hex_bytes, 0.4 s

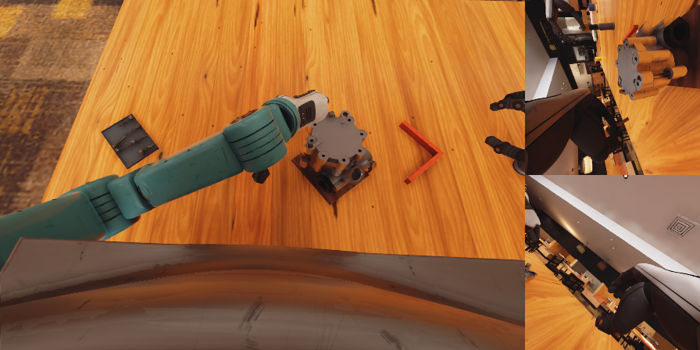R 410 363 255, -24 64 73, -21 -77 61, 48, tips 15 16 124, 21 78 125, 4 79 125. L 67 406 342, -15 60 79, -97 5 -22, 0, tips 18 -38 106, 19 -54 108, 7 -44 66. Base. Head 3 66. Camera 594, 0 92 40, 100 0 0

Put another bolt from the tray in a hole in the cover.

8008008008008008007F88008008008008008008008008008D761B7FF9BE71892CFFF800800800800800800800800800800800800800800
